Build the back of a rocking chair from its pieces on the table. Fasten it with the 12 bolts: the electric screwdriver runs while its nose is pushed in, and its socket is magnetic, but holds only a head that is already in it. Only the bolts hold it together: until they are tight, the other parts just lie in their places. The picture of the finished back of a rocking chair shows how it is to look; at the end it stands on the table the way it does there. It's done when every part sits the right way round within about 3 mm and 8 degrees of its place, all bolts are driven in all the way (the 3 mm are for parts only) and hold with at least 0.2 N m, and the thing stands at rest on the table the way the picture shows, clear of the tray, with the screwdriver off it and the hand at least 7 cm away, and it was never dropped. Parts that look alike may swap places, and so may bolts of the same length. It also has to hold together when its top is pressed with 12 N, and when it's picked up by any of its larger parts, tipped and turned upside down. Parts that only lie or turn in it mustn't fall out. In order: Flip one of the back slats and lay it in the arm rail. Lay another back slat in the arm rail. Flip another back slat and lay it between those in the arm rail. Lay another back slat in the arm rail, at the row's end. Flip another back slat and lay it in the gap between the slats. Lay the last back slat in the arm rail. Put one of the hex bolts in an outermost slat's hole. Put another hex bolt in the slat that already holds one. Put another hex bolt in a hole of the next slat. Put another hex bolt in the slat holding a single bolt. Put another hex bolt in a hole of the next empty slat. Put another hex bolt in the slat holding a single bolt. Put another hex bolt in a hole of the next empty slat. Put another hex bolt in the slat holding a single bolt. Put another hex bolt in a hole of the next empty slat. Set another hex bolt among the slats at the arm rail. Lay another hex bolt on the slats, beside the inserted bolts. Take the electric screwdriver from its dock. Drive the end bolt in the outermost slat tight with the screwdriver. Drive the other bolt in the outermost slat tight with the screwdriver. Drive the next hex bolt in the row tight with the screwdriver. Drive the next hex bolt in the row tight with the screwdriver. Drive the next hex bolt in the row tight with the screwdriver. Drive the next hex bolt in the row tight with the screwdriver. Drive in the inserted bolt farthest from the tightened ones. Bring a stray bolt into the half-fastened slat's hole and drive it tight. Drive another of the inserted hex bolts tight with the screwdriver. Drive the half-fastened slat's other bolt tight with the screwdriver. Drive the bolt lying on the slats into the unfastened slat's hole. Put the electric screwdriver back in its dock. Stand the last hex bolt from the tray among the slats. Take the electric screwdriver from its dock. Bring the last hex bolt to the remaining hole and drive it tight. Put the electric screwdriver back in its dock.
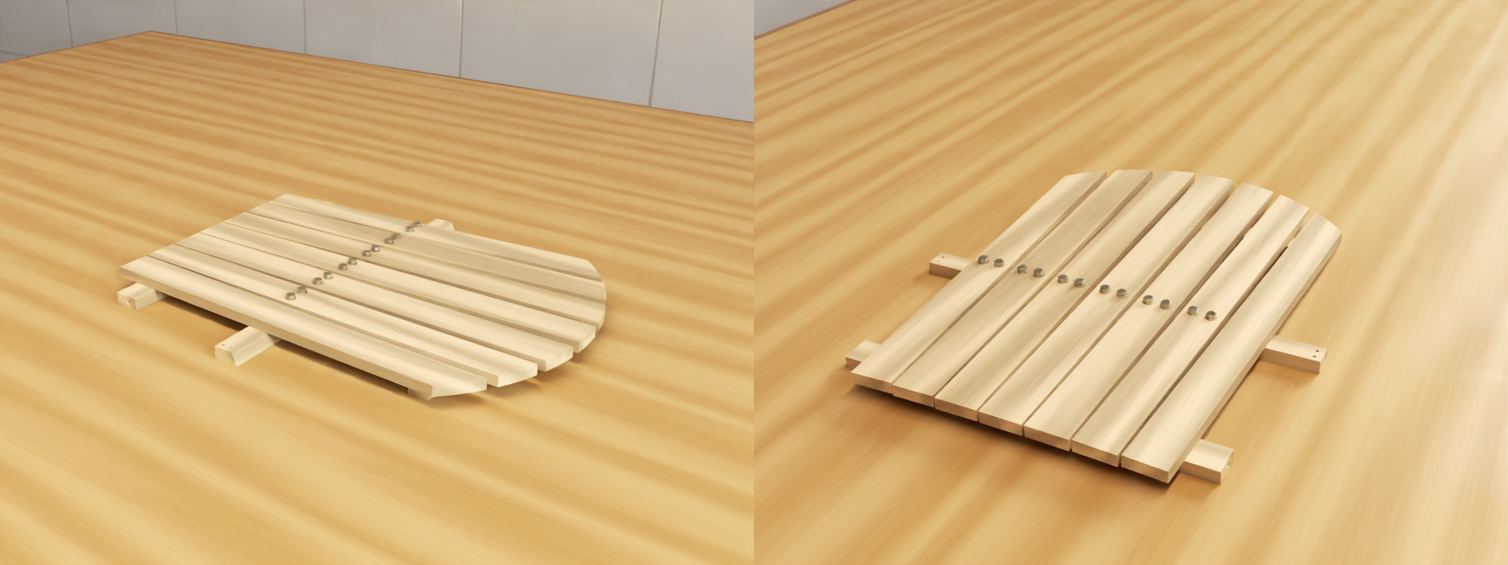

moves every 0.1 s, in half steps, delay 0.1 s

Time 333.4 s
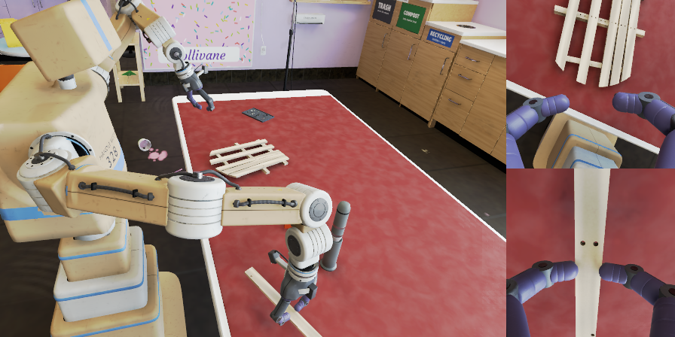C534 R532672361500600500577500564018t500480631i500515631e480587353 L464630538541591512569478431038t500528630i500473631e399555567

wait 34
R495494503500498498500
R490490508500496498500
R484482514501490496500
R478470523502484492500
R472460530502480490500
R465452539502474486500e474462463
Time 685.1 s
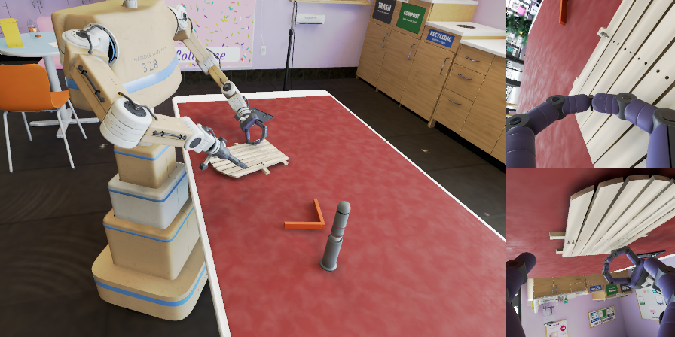C534 R491662511542565564428481566110t500436646i500563647e430591427 L519675562548542423434575500001t500509630i500492631e452622655

L499496465468484527500
L497498462468484527500
L497498464468486527500
L497494464468488529500
L499492465468488529500
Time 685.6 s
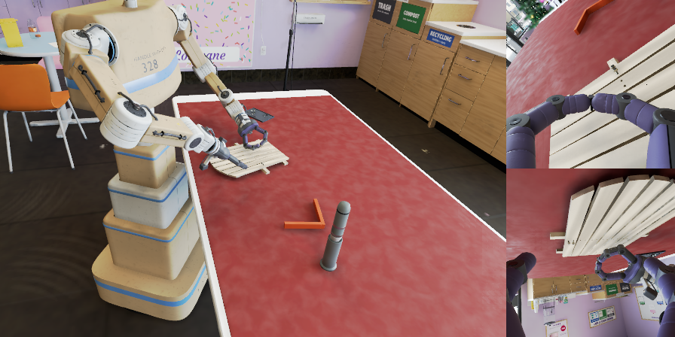C534 R491662511542565564428481566110t500436646i500563647e430591427 L519675552550531419420552470001t500509630i500492631e449629646

L497494462467488531500
L497494464468490529500
L496496468470492528500
L499502473474492522500
L499508479481494518500
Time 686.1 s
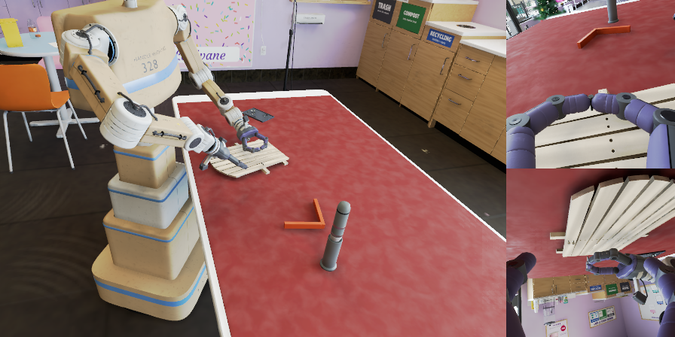C534 R491662511542565564428481566110t500436646i500563647e430591427 L519673542551520417414513450001t500509630i500492631e446634636

L498512485487496511500
L498516493493498504500
L497520497
L498520501500500502500
L500516502
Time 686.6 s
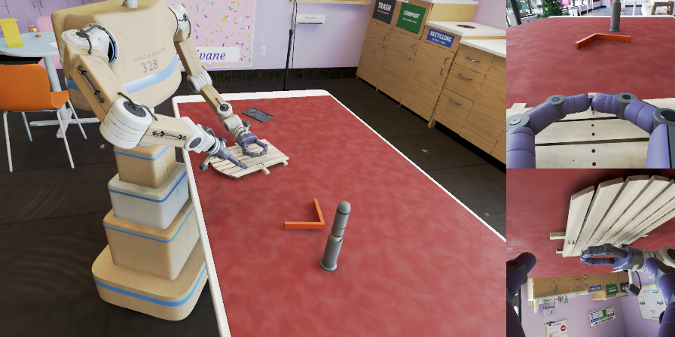C534 R491662511542565564428481566110t500436646i500563647e430591427 L519678538553515416415500447001t500509630i500492631e446636630

L500512500
L500506500
hold
L498498501
hold
hold
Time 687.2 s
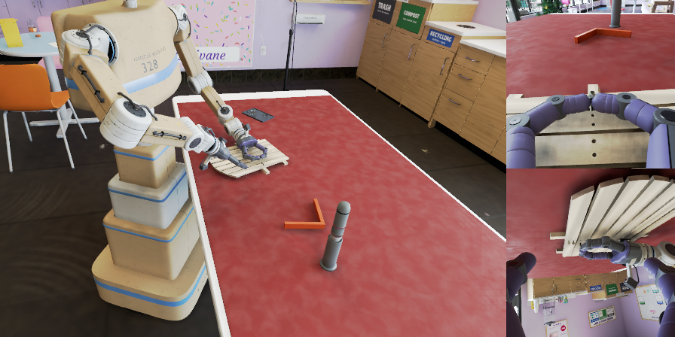C534 R491662511542565564428481566110t500436646i500563647e430591427 L519681538552516416415499447001t500509630i500492631e446636627

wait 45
L498500501
L497504503
hold
hold
hold
hold
hold
L498498501
hold
hold
hold
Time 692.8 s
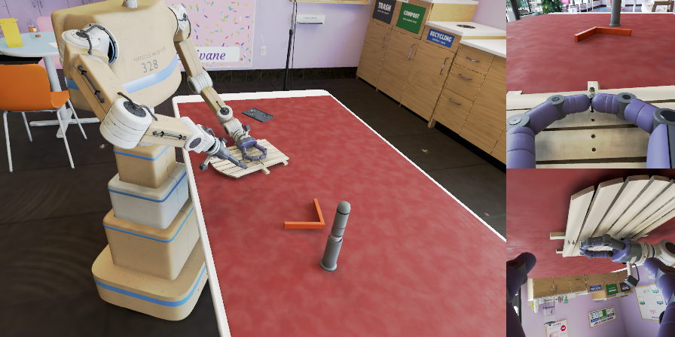C534 R491662511542565564428481566110t500436646i500563647e430591427 L519682538552516416415499447001t500509630i500492631e446636627

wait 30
L498498500
hold
L498498500
hold
L498498501
hold
hold
hold
hold
hold
hold
hold
hold
hold
hold
hold
hold
hold
L500500500
hold
hold
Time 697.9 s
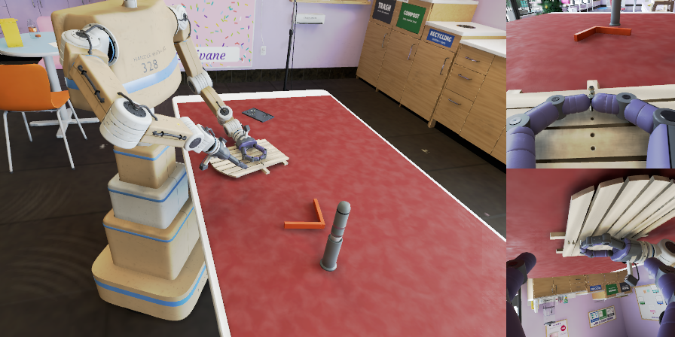C534 R491662511542565564428481566110t500436646i500563647e430591427 L519683538553516416415499447001t500509630i500492631e447636627

hold
L498498501
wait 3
Lt500497498i500505497
Lt500499499i500502499
Lt500501500i500499500
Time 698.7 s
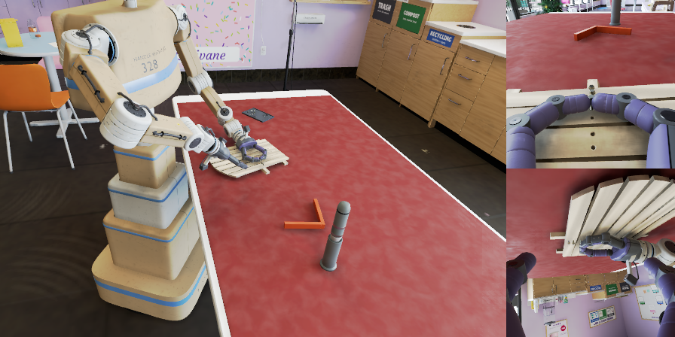C534 R491662511542565564428481566110t500436646i500563647e430591427 L519683538552516416415499447001t500509630i500492631e447636627

Lt500503500i500497500
Lt500503500i500496500
hold
hold
hold
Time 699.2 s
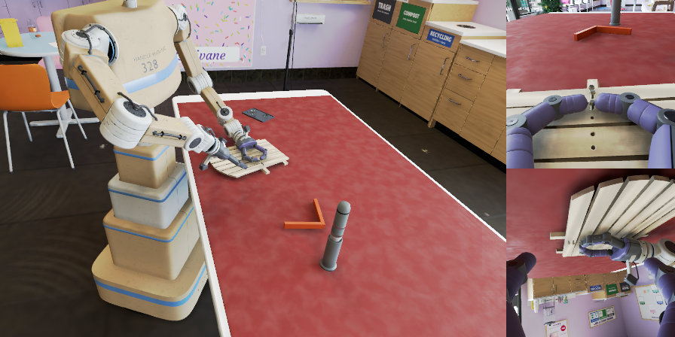C534 R491662511542565564428481566110t500436646i500563647e430591427 L519683538552516416415499447007t500512630i500489631e447636627

Lt500501500i500498500
hold
Lt500501500
Lt500501500
Lt500504500i500497500
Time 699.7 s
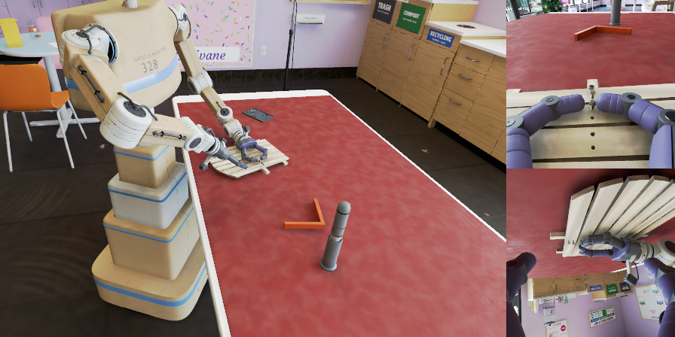C534 R491662511542565564428481566110t500436646i500563647e430591427 L519683538552516416415499447010t500513630i500487631e447636627

hold
Li500497500
hold
L497494503
L489482512
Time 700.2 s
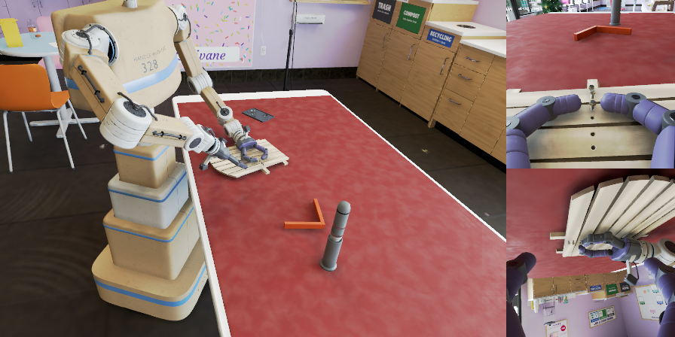C534 R491662511542565564428481566110t500436646i500563647e430591427 L519683538552516416415499447017t500517630i500484631e447636627

L484472521
L487478517
hold
hold
hold
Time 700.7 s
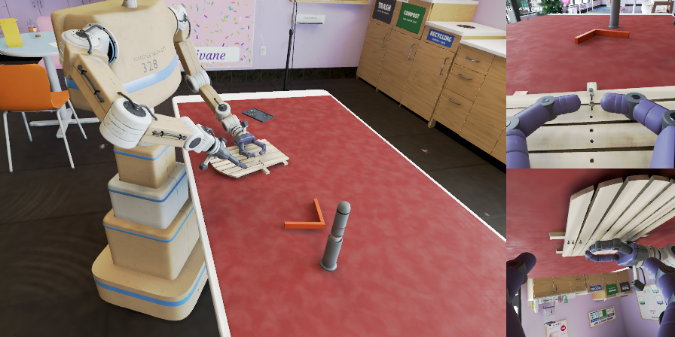C534 R491662511542565564428481566110t500436646i500563647e430591427 L516679541552516416415499447017t500517630i500483631e444636632

hold
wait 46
L499498506502500500500t500499500
L499498518505500505500
L500496541507500514500i500501500e506488543
L499496570513498524500t500499500
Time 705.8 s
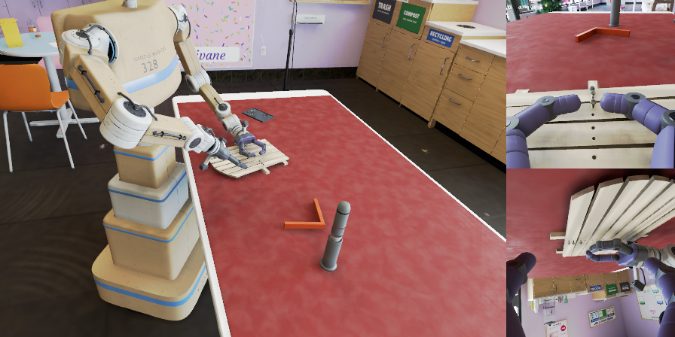C534 R491662511542565564428481566110t500436646i500563647e430591427 L516679543552518417415498447017t500517630i500483631e444636633

L497496594519498532500i500502499
L494496612524496537500t500497499i500505498
L496496621525494541500t500497498i500505497
L499496628526494544500t500496498i500506497e528430584
L502496624527492542500t500498499i500503499
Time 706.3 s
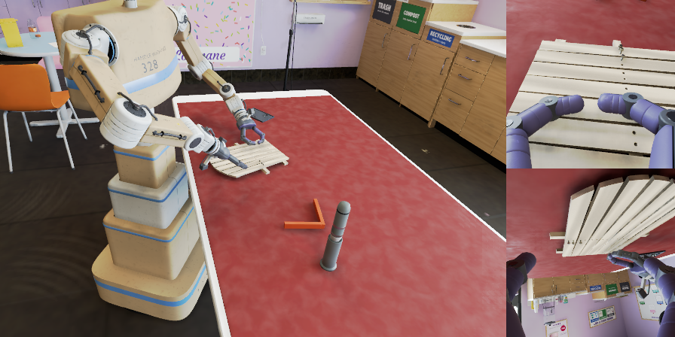C534 R491662511542565564428481566110t500436646i500563647e430591427 L516680565547543423419486443012t500515629i500486630e444626655

L503496627529490540500t500498499i500503499
L500496624529488540500t500499500i500501500
L501494626531488541500t500498500i500503500
L501494626531486539500t500498500
L501494626532484537500t500501502i500497503
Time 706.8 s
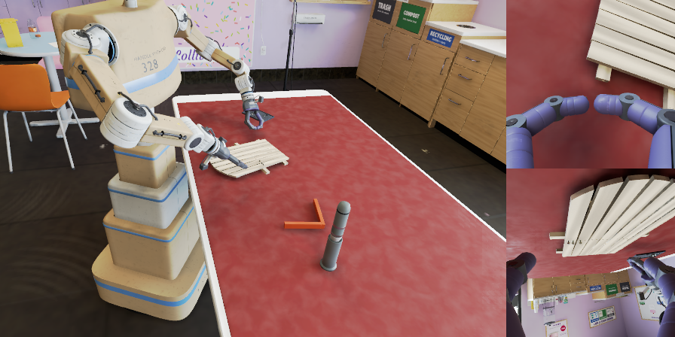C534 R491662511542565564428481566110t500436646i500563647e430591427 L516680599531575442433474430004t500511628i500491628e452608670

L499496626534482536500
L498498623534482536500
L497500617535482534500
L497500609534484529500
L498500590529486524500
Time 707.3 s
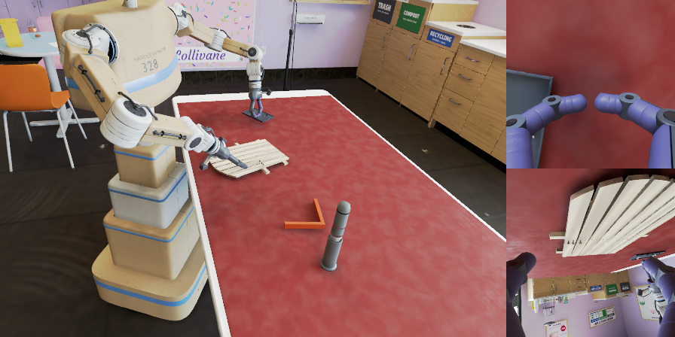C534 R491662511542565564428481566110t500436646i500563647e430591427 L516680633511595470454478414006t500512630i500489630e462598670

L496498565522490518500
L496498538515494512500e529486483
L498498518
hold
hold
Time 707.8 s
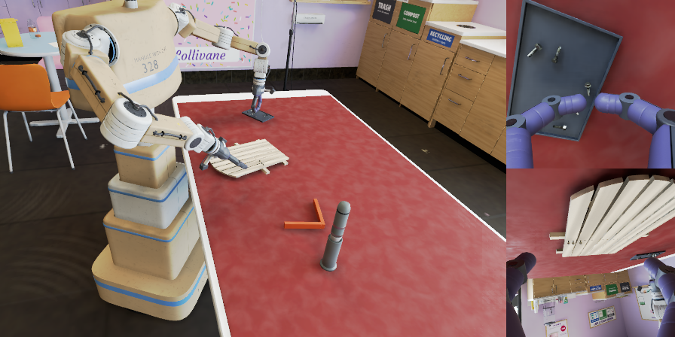C534 R491663511542565564428481566110t500436646i500563647e430591427 L515681652496599490465489407007t500512630i500489631e469595666

L497496497
hold
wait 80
L497502497500498500500
L497516497502492499500
L499526496502490499500
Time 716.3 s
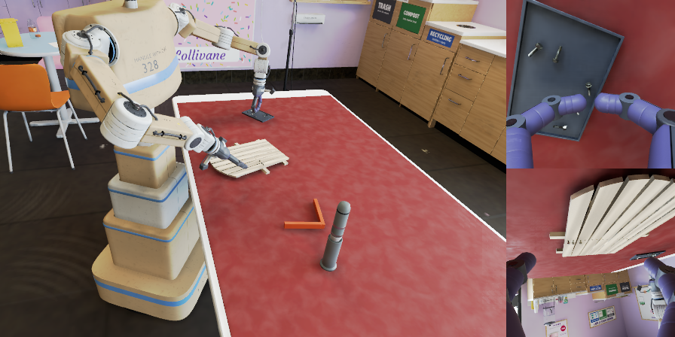C534 R491662511542565564428481566110t500436646i500563647e430591427 L515682652496599490466489407007t500512630i500489631e470595666

L499524496500492498500
L497518497
L497514497500498500500
L499510498
hold
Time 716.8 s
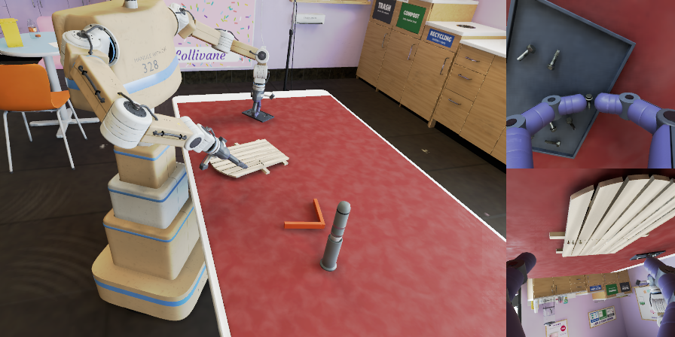C534 R491662511542565564428481566110t500436646i500563647e430591427 L515688652497600491471490405007t500512630i500489631e470598664

hold
hold
Lt500501501
hold
hold
hold
hold
Lt500501501
hold
Lt500501502
hold
hold
hold
hold
L496498499
Lt500502501
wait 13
Lt500498501i500504500
Lt500496500i500505500
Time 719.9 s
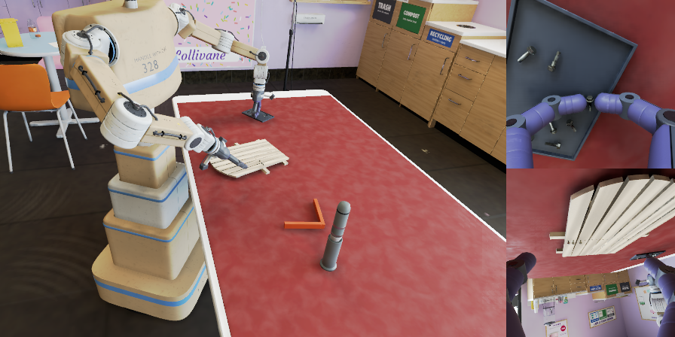C534 R491662511542565564428481566110t500436646i500563647e430591427 L515688652497600491471490405007t500512630i500489631e470599664

Lt500495500i500505500
Lt500496500i500505500
Lt500500499i500503498
Li500504497
hold
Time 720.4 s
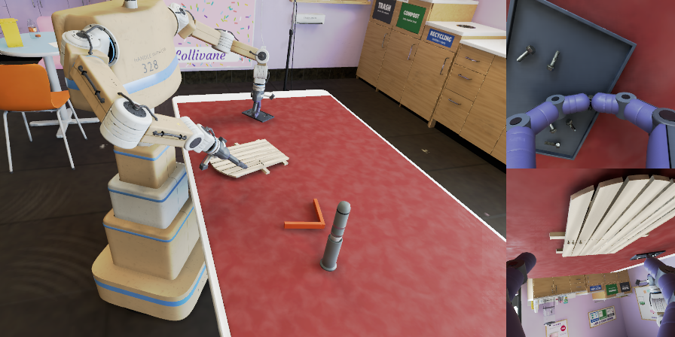C534 R491662511542565564428481566110t500436646i500563647e430591427 L515688652497600491471490405001t500510630i500492631e470599664

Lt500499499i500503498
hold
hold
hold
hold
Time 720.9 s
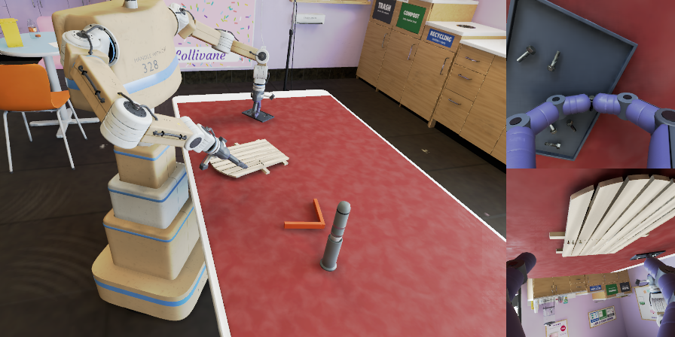C534 R491662511542565564428481566110t500436646i500563647e430591427 L515688652497600491471490405001t500510629i500492631e470599664

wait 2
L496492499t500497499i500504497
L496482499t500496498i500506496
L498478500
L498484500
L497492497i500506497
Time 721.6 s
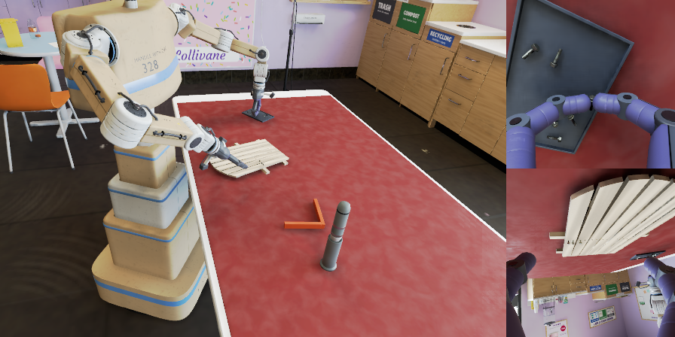C534 R491662511542565564428481566110t500436646i500563647e430591427 L515686652497600491471490405000t500509629i500494629e469598665

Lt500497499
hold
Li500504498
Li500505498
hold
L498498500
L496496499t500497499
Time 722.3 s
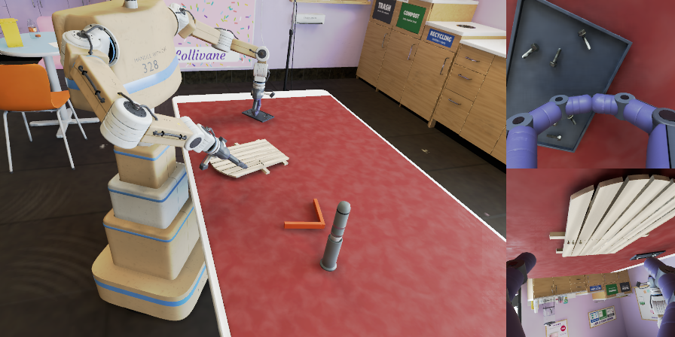C534 R491662511542565564428481566110t500436646i500563647e430591427 L515686652497600491471490405000t500508629i500495629e469597665

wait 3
Lt500496498
hold
Li500505497
hold
Lt500497498
Lt500499499i500502499
Lt500503500i500496500
Lt500504501i500494501
Li500494501
hold
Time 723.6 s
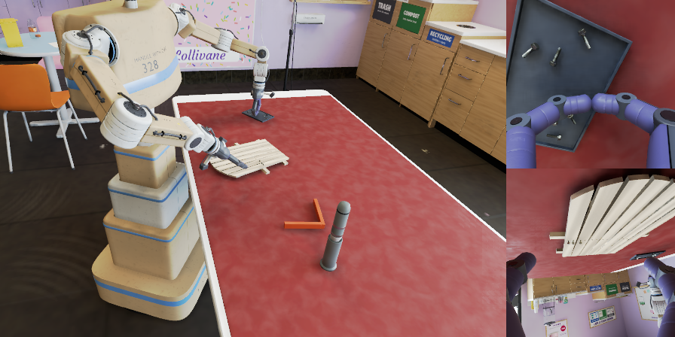C534 R491662511542565564428481566110t500436646i500563647e430591427 L515686652497600491471490405001t500510630i500492630e469597665

Lt500501500
hold
L499488498
L499462498
L499446498
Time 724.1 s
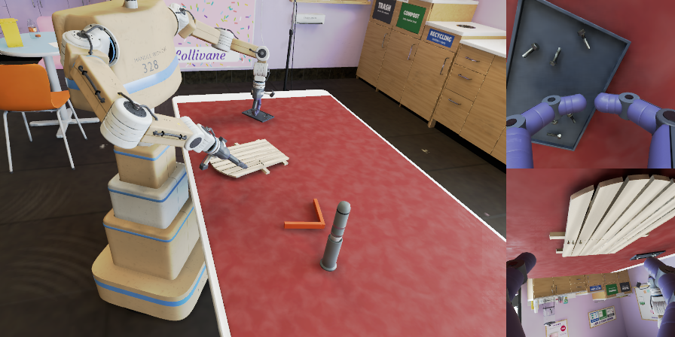C534 R491662511542565564428481566110t500436646i500563647e430591427 L515684652497600491471490405007t500512630i500488631e469597665

L496462499
hold
hold
hold
hold
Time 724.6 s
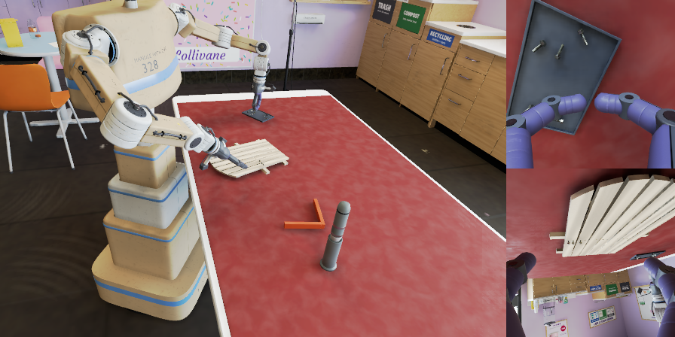C534 R491662511542565564428481566110t500436646i500563647e430591427 L515678652497600491471490405007t500512630i500488631e469594667

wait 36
L497496497500502500500
L499496498500510498500
L500496500501522496500e506488500
L500498502501540494500e508480502
L501498502502558492500
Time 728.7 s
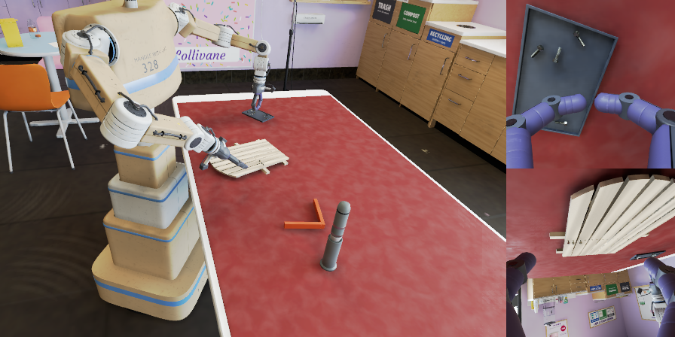C534 R491662511542565564428481566110t500436646i500563647e430591427 L516678652497600492460491409007t500512630i500488631e469593667

L504498501502576490500
L508498502502586490500
L507498504504590491500
L506498501504592491500
L506498501506592491500
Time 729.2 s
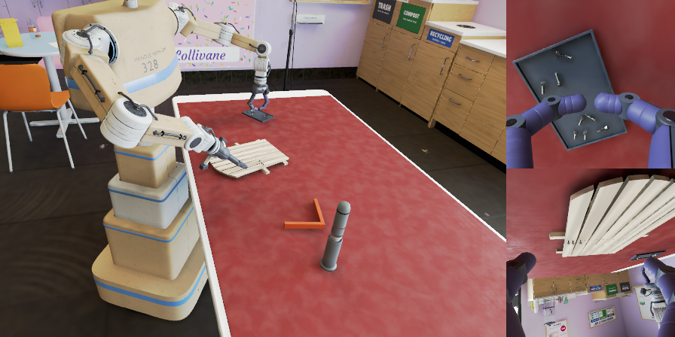C534 R491663511542565564428481566110t500436646i500563647e430591427 L518679653500600495409498459007t500512630i500488631e470591667

L505498503506592493500
L507498504506592493500
L508498502508592494500
L506498501508594494500
L506498501509592496500e511488497
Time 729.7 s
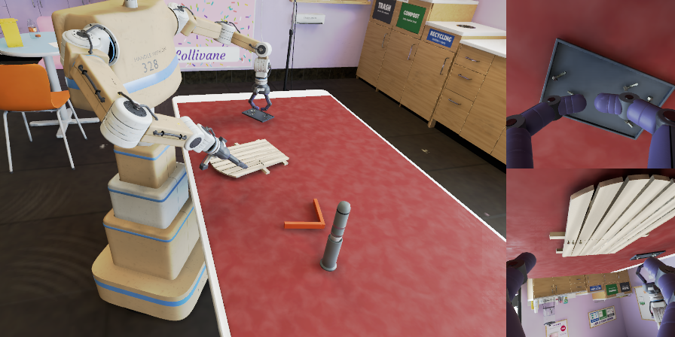C534 R491662511542565564428481566110t500436646i500563647e430591427 L520679654503600499406503533007t500512630i500488631e471589667

L506498501509590498500
L508498502509592498500
L508498502511592499500
L506498501511590499500
L506498501513592499500
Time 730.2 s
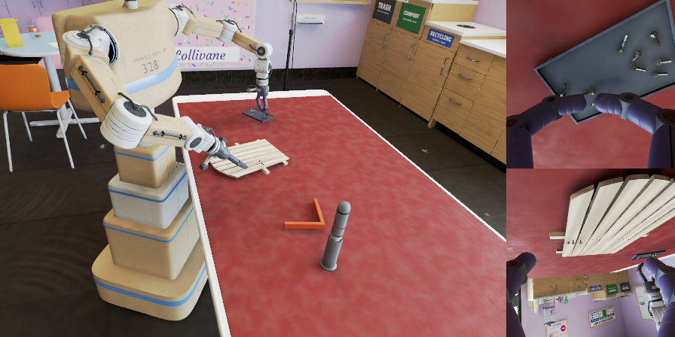C534 R491662511542565564428481566110t500436646i500563647e430591426 L524680655506600504470498596007t500512630i500488631e473587667

L506498501513590499500
L508500502514590502500
L506500501514588502500
L506498501512582503500
L503498503512572503500
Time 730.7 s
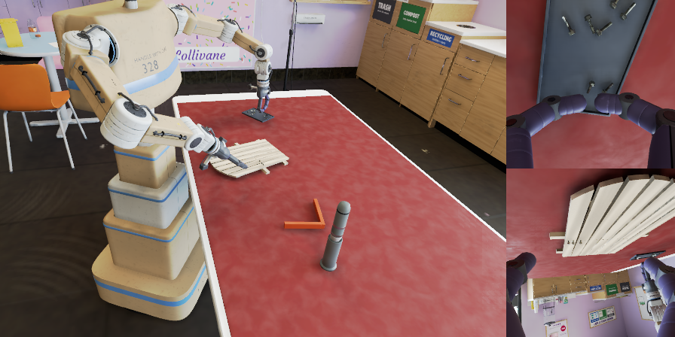C534 R491662511542565564428481566110t500436646i500563647e430591426 L526681656510599508549488586007t500512630i500488631e474586666

L502498500510554502500
L500496500506534501500
L498496500504518501500
hold
hold
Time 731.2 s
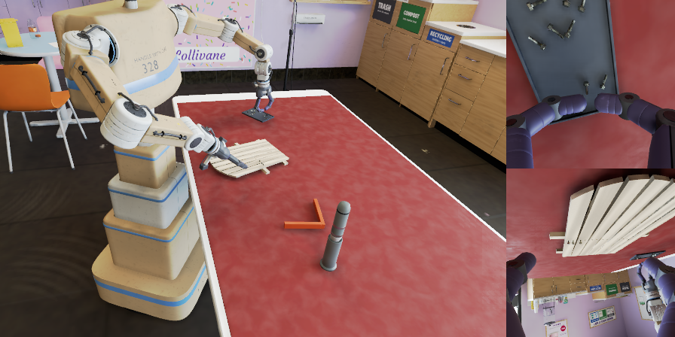C534 R491662511542565564428481566110t500436646i500563647e430591426 L527681656511599510577485562007t500512630i500488631e475585666

hold
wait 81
L496502499
L496516499
L496524501
L498524501
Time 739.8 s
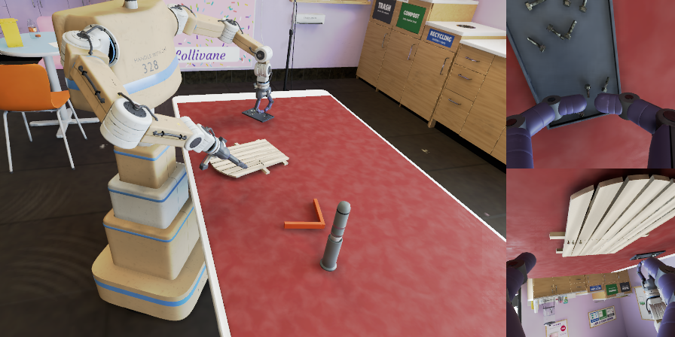C534 R491662511542565564428481566110t500436646i500563647e430591426 L527683656511599511577485562007t500512630i500488631e475586665

L498520500
L496516499
L496508499
hold
L496498499
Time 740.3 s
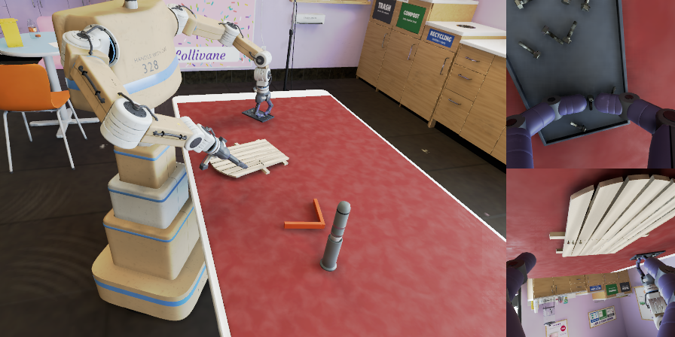C534 R491662511542565564428481566110t500436646i500563647e430591426 L527688657511599511577485562007t500512630i500488631e475589664

hold
hold
hold
hold
hold
hold
hold
hold
hold
hold
hold
hold
hold
hold
L499496498
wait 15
L498496500
hold
hold
hold
hold
hold
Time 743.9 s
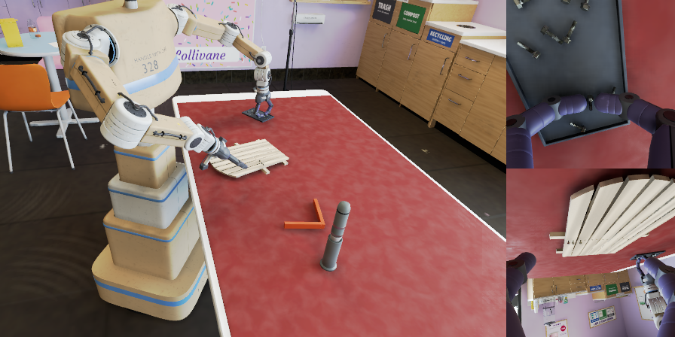C534 R491662511542565564428481566110t500436646i500563647e430591426 L527688657511599511577485562007t500512630i500489630e475589663

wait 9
Lt500496500i500503500
Lt500495500i500505500
Lt500495500
Lt500501500i500501500
Lt500499498i500503497
hold
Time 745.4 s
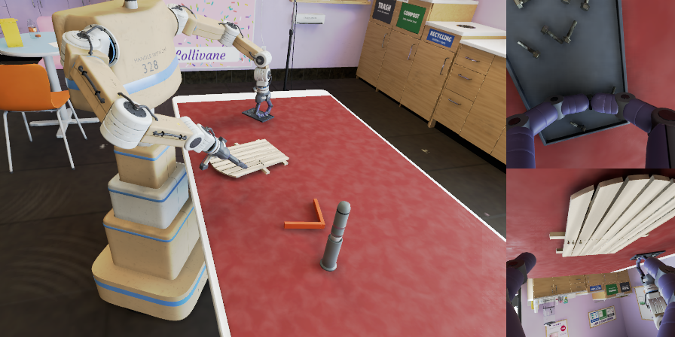C534 R491662511542565564428481566110t500436646i500563647e430591427 L527688657511599511577485562001t500509630i500491631e475589663

L498498500i500503498
Lt500498499
hold
hold
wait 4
L496488499t500496498i500506497
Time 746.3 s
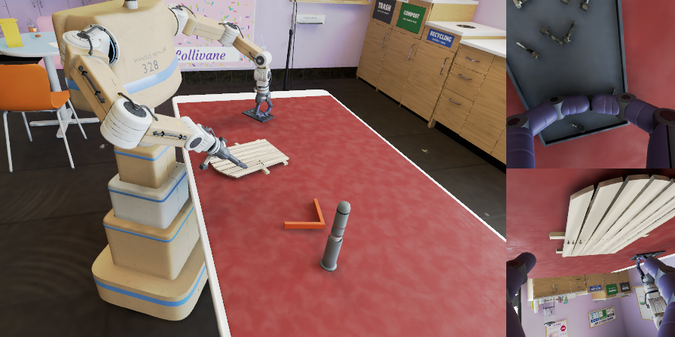C534 R491662511542565564428481566110t500436646i500563647e430591427 L527688657511599511577485562001t500509630i500491630e475589663

L496470499i500507497
L497464497
L497476497
hold
L498496500t500495497
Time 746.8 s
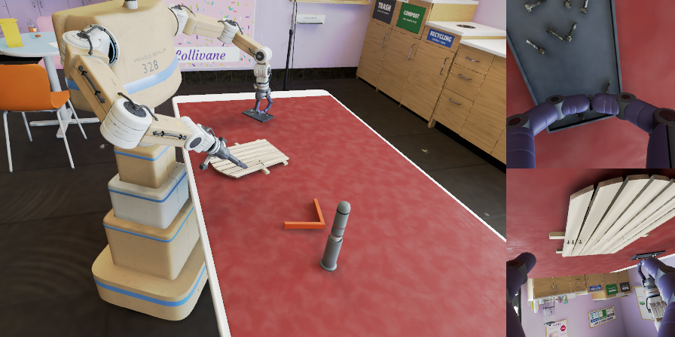C534 R491662511542565564428481566110t500436646i500563647e430591426 L526684657511599511577485562001t500509630i500491631e475586665

hold
hold
Li500507496
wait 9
Lt500496498
hold
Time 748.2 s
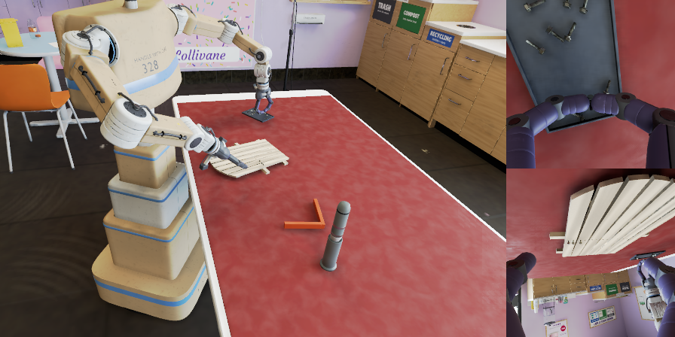C534 R491662511542565564428481566110t500436646i500563647e430591426 L527684657511599511577485562001t500509630i500491631e475586665

hold
hold
hold
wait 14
L497496495499498498500
L498494491497494497500
